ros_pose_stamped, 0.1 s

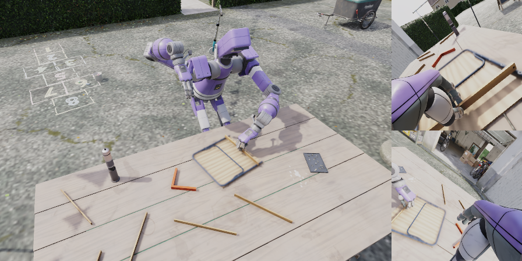R 369 -383 381, 0 0 -100, 100 0 0, 96, tips 15 -12 123, 21 106 124, 4 106 125, -13 107 122. L 584 -135 36, 1 -10 -99, -10 99 -10, 0, tips 17 -42 122, 24 -58 125, 6 -57 125, -11 -44 55. Base. Camera 1430 -815 1063, -70 31 -64, 42 91 -1
right_pose: {position: {x: 0.3692, y: -0.3832, z: 0.3809}, orientation: {x: 0.707, y: 0.707, z: 0.000, w: 0.001}}
right_gripper: {position: 0.0960}
right_thumb: {thumb_x: 0.0149, thumb_y: -0.0119, thumb_z: 0.1231}
right_index: {index_x: 0.0211, index_y: 0.1056, index_z: 0.1242}
right_middle: {middle_x: 0.0039, middle_y: 0.1062, middle_z: 0.1253}
right_ring: {ring_x: -0.0126, ring_y: 0.1067, ring_z: 0.1216}
left_pose: {position: {x: 0.5836, y: -0.1346, z: 0.0363}, orientation: {x: -0.048, y: 0.998, z: -0.050, w: 0.004}}
left_gripper: {position: 0.0004}
left_thumb: {thumb_x: 0.0167, thumb_y: -0.0425, thumb_z: 0.1224}
left_index: {index_x: 0.0238, index_y: -0.0585, index_z: 0.1247}
left_middle: {middle_x: 0.0060, middle_y: -0.0572, middle_z: 0.1246}
left_ring: {ring_x: -0.0107, ring_y: -0.0435, ring_z: 0.0553}
base: {forward: 0.0000, left: 0.0000, turn_left: 0.000}

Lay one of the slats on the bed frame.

left_pose: {position: {x: 0.5836, y: -0.1346, z: 0.0333}, orientation: {x: -0.049, y: 0.998, z: -0.050, w: 0.004}}
left_gripper: {position: 0.0000}
left_thumb: {thumb_x: 0.0168, thumb_y: -0.0544, thumb_z: 0.1174}
left_index: {index_x: 0.0227, index_y: -0.0525, index_z: 0.1226}
left_middle: {middle_x: 0.0055, middle_y: -0.0518, middle_z: 0.1224}
left_ring: {ring_x: -0.0107, ring_y: -0.0435, ring_z: 0.0552}
